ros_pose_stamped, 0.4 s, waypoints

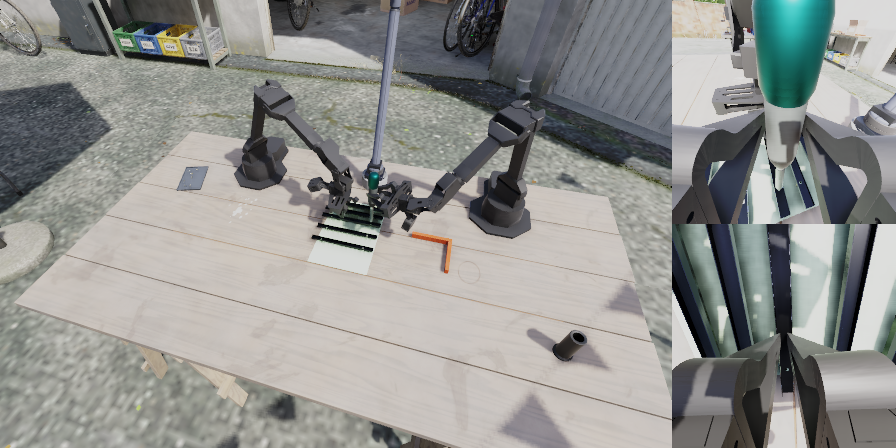R 233 -67 793, 0 0 -100, 100 0 0, 6. L 234 39 919, -30 -92 -26, -95 32 0, 29. Camera 1066 196 1683, -64 -22 -73, -29 96 -3
right_pose: {position: {x: 0.2334, y: -0.0665, z: 0.7926}, orientation: {x: 0.708, y: 0.706, z: -0.001, w: 0.001}}
right_gripper: {position: 0.0061}
left_pose: {position: {x: 0.2338, y: 0.0385, z: 0.9194}, orientation: {x: 0.464, y: -0.644, z: 0.357, w: 0.492}}
left_gripper: {position: 0.0290}

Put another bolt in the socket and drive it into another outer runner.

right_pose: {position: {x: 0.2334, y: -0.0665, z: 0.7926}, orientation: {x: 0.709, y: 0.705, z: 0.000, w: -0.005}}
right_gripper: {position: 0.0064}
left_pose: {position: {x: 0.2336, y: 0.0393, z: 0.9122}, orientation: {x: 0.464, y: -0.643, z: 0.358, w: 0.494}}
left_gripper: {position: 0.0190}
